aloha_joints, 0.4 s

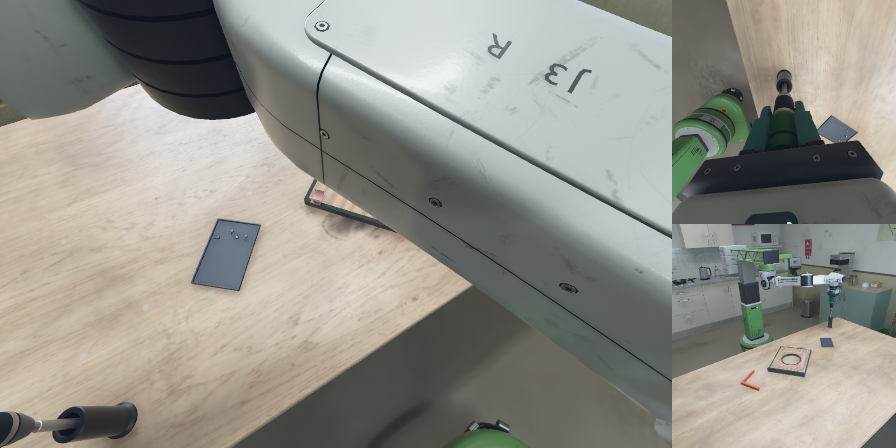R joints -15 97 -98 76 -81 83 -4, 653 460 245, 0 2 -100, 100 6 0, 31. Torso joints 411. Base. Head -31 59. Camera 500 160 556, 44 -27 -86, -52 -85 0
[-0.254, 1.700, -1.703, 1.322, -1.416, 1.455, -0.068, 0.33, 0.411, 0.000, 0.000, 0.000, -0.546, 1.033]

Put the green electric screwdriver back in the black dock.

[-0.260, 1.634, -1.750, 1.317, -1.467, 1.393, -0.065, 0.00, 0.411, 0.000, 0.000, 0.000, -0.546, 1.033]
